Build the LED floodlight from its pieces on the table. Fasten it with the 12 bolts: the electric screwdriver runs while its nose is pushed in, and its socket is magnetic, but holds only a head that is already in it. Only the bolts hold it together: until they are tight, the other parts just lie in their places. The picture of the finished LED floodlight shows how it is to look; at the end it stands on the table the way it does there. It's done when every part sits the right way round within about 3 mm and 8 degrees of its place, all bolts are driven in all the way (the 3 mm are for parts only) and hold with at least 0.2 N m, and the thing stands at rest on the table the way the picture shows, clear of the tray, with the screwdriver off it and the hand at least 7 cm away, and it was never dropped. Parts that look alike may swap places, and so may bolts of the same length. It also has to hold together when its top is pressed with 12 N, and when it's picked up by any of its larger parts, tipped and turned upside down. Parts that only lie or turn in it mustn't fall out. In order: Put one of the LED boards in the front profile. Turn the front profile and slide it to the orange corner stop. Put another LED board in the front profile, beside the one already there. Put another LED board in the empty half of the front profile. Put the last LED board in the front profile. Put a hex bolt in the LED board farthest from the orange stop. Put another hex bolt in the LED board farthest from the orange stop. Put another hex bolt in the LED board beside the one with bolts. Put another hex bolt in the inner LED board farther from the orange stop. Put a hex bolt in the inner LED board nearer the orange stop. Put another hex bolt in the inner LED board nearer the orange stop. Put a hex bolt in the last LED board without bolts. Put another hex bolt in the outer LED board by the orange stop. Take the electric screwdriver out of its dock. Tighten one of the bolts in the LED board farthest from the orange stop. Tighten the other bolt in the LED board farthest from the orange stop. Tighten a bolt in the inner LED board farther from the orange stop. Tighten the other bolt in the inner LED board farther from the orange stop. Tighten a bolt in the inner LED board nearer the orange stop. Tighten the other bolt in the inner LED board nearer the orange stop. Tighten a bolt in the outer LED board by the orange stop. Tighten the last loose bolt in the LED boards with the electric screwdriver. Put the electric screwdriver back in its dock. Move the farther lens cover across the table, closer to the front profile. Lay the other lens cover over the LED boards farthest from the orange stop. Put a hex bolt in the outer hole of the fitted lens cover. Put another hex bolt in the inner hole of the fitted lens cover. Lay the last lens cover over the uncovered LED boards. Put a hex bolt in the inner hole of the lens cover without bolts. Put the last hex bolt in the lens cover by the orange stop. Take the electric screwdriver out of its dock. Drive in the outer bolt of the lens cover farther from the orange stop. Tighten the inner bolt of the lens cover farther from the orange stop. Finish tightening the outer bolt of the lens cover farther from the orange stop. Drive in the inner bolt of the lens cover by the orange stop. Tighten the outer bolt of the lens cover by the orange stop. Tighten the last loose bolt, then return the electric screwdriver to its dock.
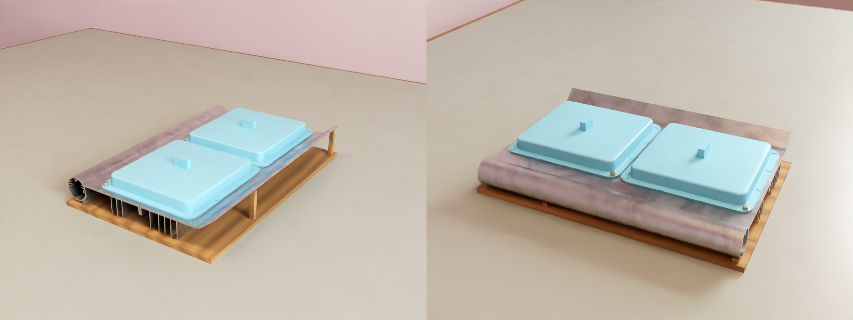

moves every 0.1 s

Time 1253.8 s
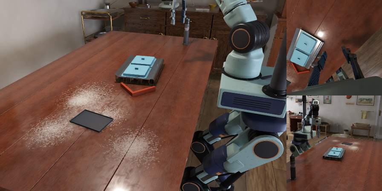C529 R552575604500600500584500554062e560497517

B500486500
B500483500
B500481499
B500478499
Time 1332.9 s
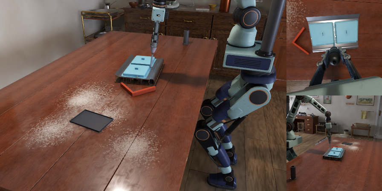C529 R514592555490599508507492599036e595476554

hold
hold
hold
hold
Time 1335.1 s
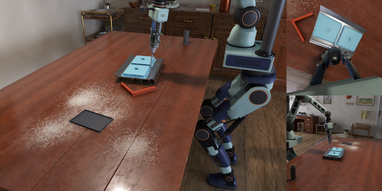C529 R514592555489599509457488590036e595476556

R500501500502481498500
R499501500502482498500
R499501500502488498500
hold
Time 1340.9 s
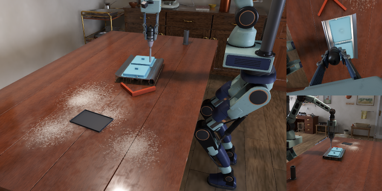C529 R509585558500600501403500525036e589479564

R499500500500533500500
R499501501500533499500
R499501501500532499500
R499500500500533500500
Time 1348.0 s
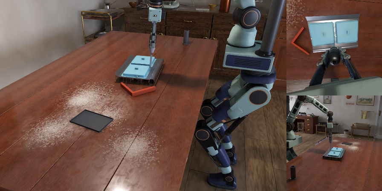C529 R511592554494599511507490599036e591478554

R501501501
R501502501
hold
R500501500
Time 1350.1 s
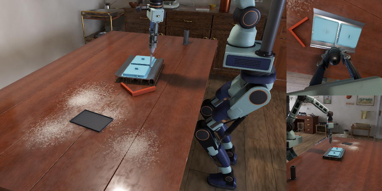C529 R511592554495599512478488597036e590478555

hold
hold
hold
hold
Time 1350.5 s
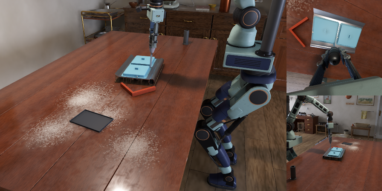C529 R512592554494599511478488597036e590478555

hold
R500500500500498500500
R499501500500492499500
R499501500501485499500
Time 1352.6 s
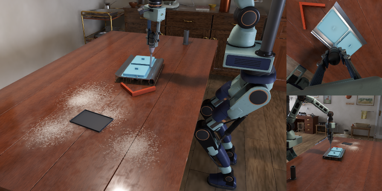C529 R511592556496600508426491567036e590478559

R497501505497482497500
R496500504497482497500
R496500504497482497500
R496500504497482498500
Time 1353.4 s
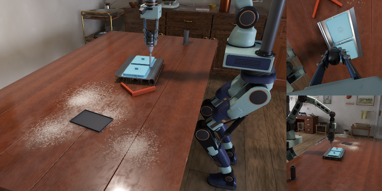C529 R509592558500600501406500534036e586481565

hold
hold
hold
hold
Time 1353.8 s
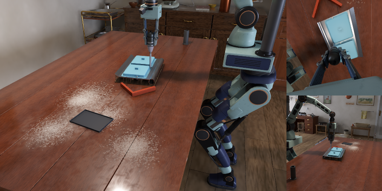C529 R509592558500600501406500534036e586480565

hold
R500501500499497500500
R500500500499490500500
R499500499500484500500
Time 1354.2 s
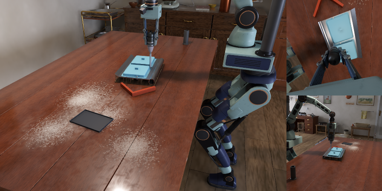C529 R509592559500600501405500530036e586481565

R499501499500482500500
R499501500499481500500
R499501500499482500500
R499500500499482500500
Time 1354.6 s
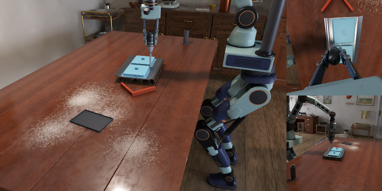C529 R509592558501600501400501500036e586481567

R499500499499481501500
R500501499499485501500
R500501500500492500500
hold
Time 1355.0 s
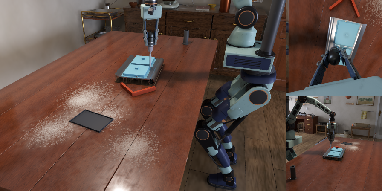C529 R509592558500600501402501479036e586481568

hold
hold
Re500500505
hold
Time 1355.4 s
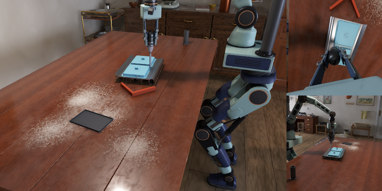C529 R509592558500600501402501478036e586481569

hold
hold
hold
hold
R500499499
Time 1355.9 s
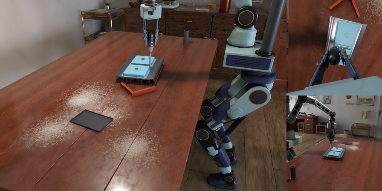C529 R509592558500600501402501479036e586481569

R500493499
R500487500
R500482501
R500483500500502500500
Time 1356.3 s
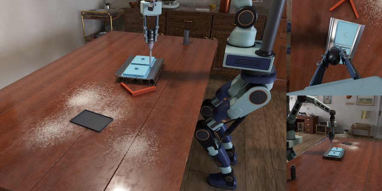C529 R509588558500600501402501479036e588480569

R499488500500508500500
R499495500500515500500
R499498500500523500500
R500499500500528500500
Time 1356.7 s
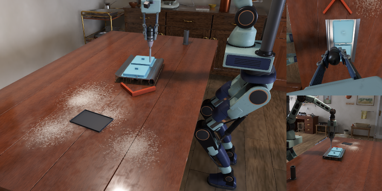C529 R508585558501600501400501506036e588480567

R500499501500532500500
R500500500500533500500
R499500500501533500500
R500500500501533499500
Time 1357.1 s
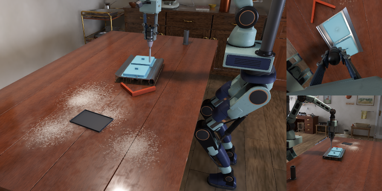C529 R508585558501600501416500553036e588479565

R500500500500533499500
R500501501500533500500
R500501500500533500500
R500501500500533500500
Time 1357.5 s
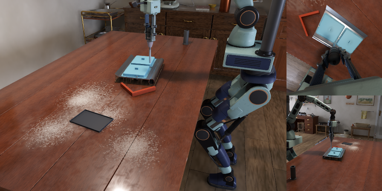C529 R508586559501600500446501584036e587479563

R499501500501533500500
R499501500501533500500
R499502500500530500500
R500502500500523500500
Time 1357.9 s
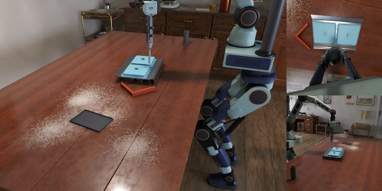C529 R508587558501600500492500600036e587480561

R500503500500515499500
R500503499500508500500
R500502500
hold
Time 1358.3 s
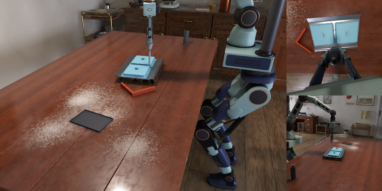C529 R508588559501600500507500600036e586480560

R500499500500500500500
hold
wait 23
R501499500
R503502499501500500500
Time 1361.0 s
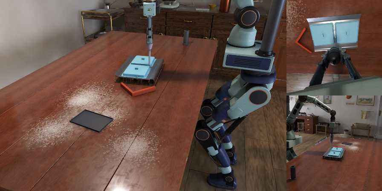C529 R508588559501600500507500600036e586480560

R504505498502499499500
R503505498502499499500
R501504499501500500500
R501502500
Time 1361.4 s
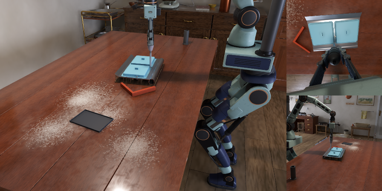C529 R509591558502600502507498600036e586480559

hold
hold
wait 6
R499500500
R498500500
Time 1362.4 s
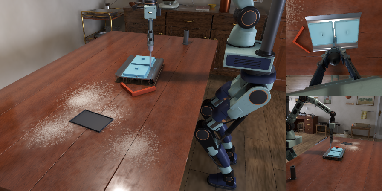C529 R509591558502600502507498600036e585480559

hold
hold
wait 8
R500500500
R500501500
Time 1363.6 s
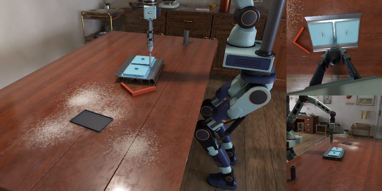C529 R509592558502600502507498600036e585480559

R500501500
R500501500
R500501500
R500501500
hold
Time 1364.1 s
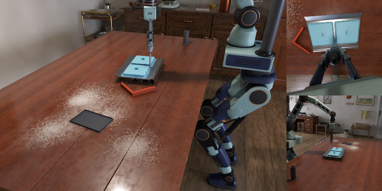C529 R509592558502600502507498600036e585481559

hold
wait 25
R500502500
R500503500
R500503500
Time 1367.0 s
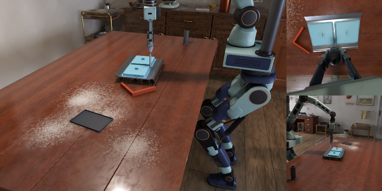C529 R509592558502600502507498600036e585481559

R500503500
R500503500
R500504500
hold
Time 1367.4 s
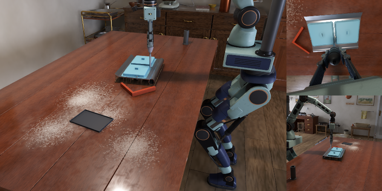C529 R509593558502600502507498600036e584481559

hold
hold
hold
hold
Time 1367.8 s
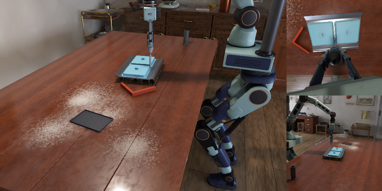C529 R509593558502600502507498600036e584481559

hold
hold
R500503500
hold
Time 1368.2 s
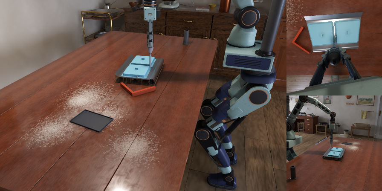C529 R509593558502600502507498600036e584481559

hold
hold
hold
hold
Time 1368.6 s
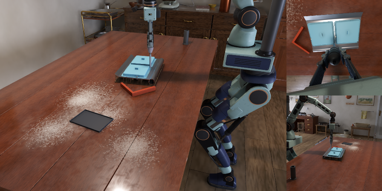C529 R509593558502600502507498600036e584481559

hold
hold
R500503501
hold
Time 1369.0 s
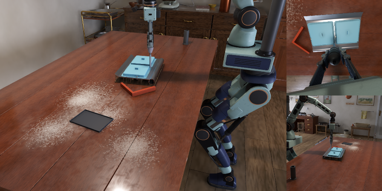C529 R509593558502600502507498600036e584481559

R500504500
hold
hold
hold
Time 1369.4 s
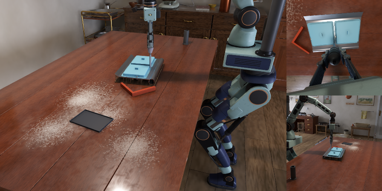C529 R509594558502600502507498600036e584481559

hold
hold
hold
hold
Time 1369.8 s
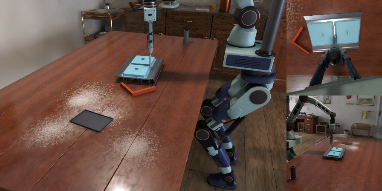C529 R509594558502600502507498600036e584481559

hold
hold
hold
R500501500
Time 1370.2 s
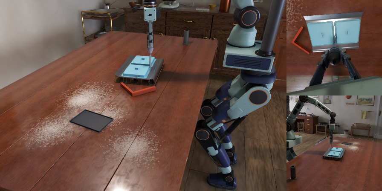C529 R509594558502600502507498600036e584481559

R499496500
R499489500
R499483500
R500479500
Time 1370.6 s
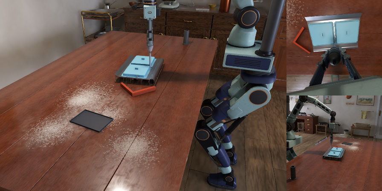C529 R508590558502600502507498600036e586480559

R498480497
R495479490
R488480478
R482481468
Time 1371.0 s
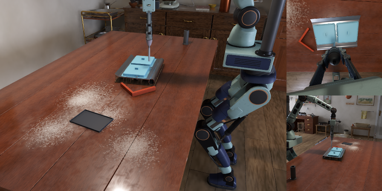C529 R506581553502600502507498600036e586480558

R477488461499500500500
R476496458
R475505458499501501500
R477512460499501501500
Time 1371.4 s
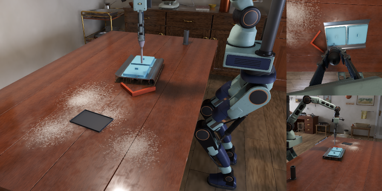C529 R495579536502600501507499600036e576486552

R483517471
R489518483499500501500
R495514493
R499510498
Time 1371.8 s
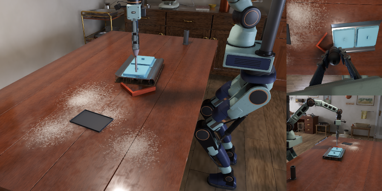C529 R489586527501600500508500600036e570492548

R501505500
hold
hold
hold
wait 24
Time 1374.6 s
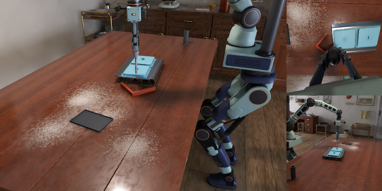C529 R489588527501600500508500600036e569492548

R499500501499500499500
R495503502499500495500
R492506503498500491500
R493507502498499493500
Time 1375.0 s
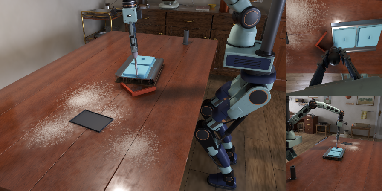C529 R487590528510599498508502600036e564497549

R498506501
R501502500
hold
hold
hold
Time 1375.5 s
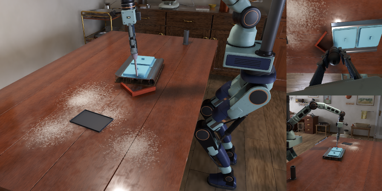C529 R487591528511599497507502600036e562499549

R500499500
hold
hold
hold
hold
hold
R499499500
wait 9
R500500500
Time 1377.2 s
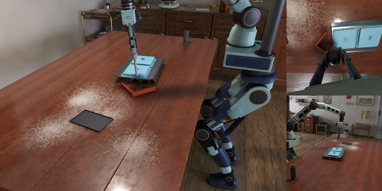C529 R487591528511599497507502600036e562499549

R500501500
hold
R501501500
R501501500
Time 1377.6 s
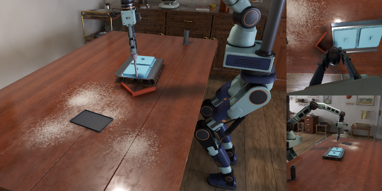C529 R487592528510599497507502600036e562500549

R500502500
R500502500
hold
R500501500
